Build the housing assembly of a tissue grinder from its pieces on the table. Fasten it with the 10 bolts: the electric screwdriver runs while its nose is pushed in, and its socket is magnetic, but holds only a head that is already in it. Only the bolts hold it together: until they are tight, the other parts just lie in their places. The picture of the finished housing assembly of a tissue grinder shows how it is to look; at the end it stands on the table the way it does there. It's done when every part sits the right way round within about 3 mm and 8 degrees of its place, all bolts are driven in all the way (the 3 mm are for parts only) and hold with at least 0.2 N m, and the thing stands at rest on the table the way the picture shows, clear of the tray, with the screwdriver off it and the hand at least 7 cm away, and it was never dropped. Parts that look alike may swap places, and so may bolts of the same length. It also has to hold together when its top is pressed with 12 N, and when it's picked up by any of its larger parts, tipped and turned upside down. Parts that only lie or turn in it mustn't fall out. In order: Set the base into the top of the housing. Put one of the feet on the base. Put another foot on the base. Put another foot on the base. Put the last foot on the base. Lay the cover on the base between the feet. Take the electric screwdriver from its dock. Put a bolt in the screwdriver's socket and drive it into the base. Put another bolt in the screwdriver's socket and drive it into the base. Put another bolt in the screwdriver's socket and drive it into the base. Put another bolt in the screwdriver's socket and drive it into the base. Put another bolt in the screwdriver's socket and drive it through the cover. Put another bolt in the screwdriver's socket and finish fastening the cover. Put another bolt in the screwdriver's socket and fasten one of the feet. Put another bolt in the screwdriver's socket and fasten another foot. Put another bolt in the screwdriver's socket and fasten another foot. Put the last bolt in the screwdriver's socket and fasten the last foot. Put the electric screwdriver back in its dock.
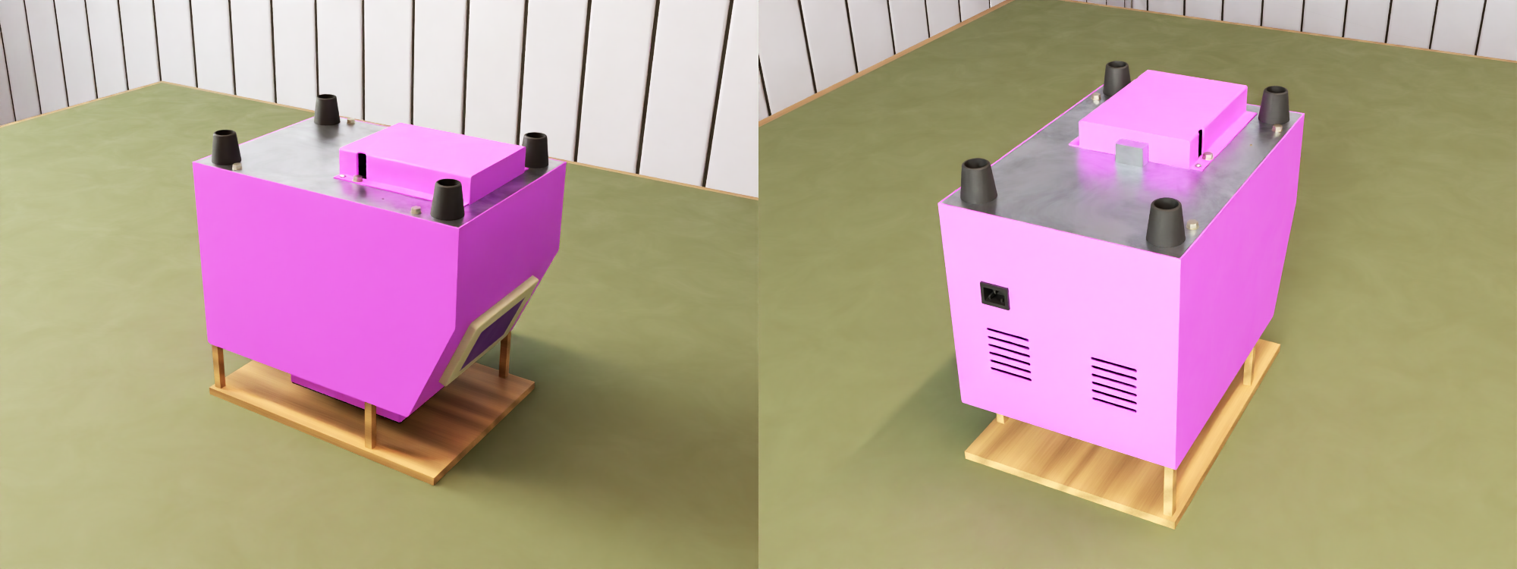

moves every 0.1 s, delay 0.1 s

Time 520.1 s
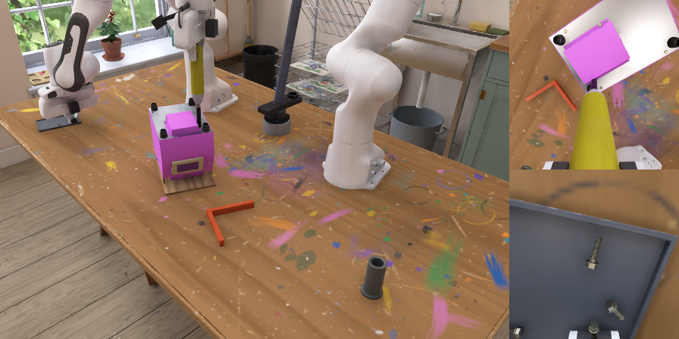C532 R332679621500600500575500566002e405541621 L463584519497600499522502598033e583516539

L501504500
L501504500
hold
hold
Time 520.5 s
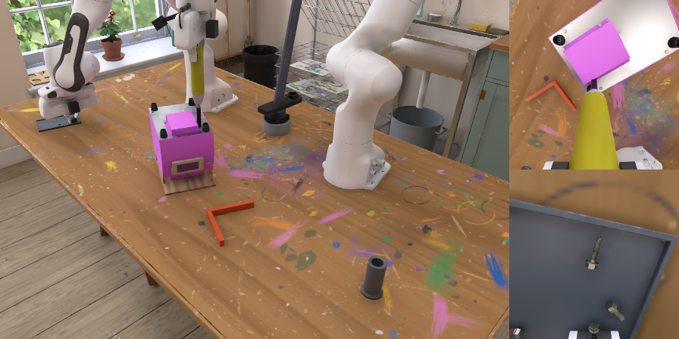C532 R332679621500600500575500566002e405541621 L464585519497600498522502597033e583516539

L500504500
hold
hold
R501498500 L500503501
